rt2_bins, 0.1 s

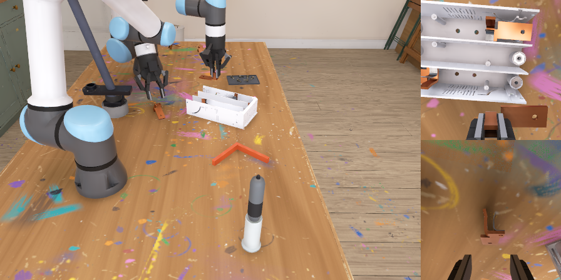R 167 2 844, 21 -40 -89, 88 47 0, 42. L 399 89 903, 1 2 -100, -92 39 0, 12. Camera 396 -1185 1437, -1 83 -56, 100 1 0

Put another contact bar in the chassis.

0 128 128 128 128 128 128 128 127 122 124 128 128 123 254
